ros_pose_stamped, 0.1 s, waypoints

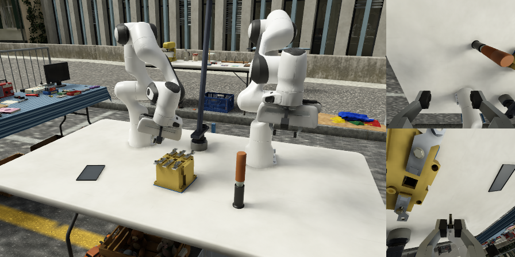R 375 -72 184, -4 -34 -94, 43 -85 29, 11. L 459 489 330, 0 0 -100, 0 -100 0, 60. Camera 1435 523 689, -87 -34 -35, -36 93 0
right_pose: {position: {x: 0.3748, y: -0.0720, z: 0.1838}, orientation: {x: 0.961, y: 0.216, z: -0.055, w: 0.163}}
right_gripper: {position: 0.0107}
left_pose: {position: {x: 0.4586, y: 0.4890, z: 0.3302}, orientation: {x: -1.000, y: 0.000, z: -0.001, w: 0.000}}
left_gripper: {position: 0.0604}

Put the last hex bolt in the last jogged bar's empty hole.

right_pose: {position: {x: 0.3661, y: -0.0005, z: 0.1891}, orientation: {x: 0.939, y: 0.297, z: -0.124, w: 0.125}}
right_gripper: {position: 0.0000}
left_pose: {position: {x: 0.4583, y: 0.4889, z: 0.3300}, orientation: {x: -1.000, y: 0.000, z: -0.001, w: 0.000}}
left_gripper: {position: 0.0611}
